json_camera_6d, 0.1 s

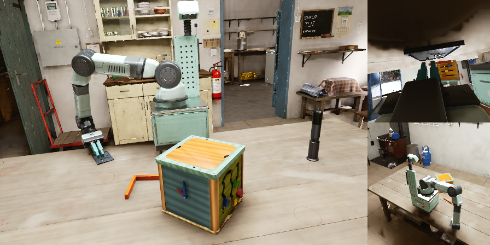R -398 151 1186, 52 72 -47, 81 -23 54, 11. Camera 536, -6 -94 -33
{"arm": {"position": [-0.398, 0.151, 1.186], "rotation": [-0.277, 0.659, 0.700, 0.810, -0.232, 0.539], "gripper": 0.011}}

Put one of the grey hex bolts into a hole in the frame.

{"arm": {"position": [-0.398, 0.155, 1.187], "rotation": [-0.275, 0.656, 0.702, 0.809, -0.236, 0.538], "gripper": 0.011}}
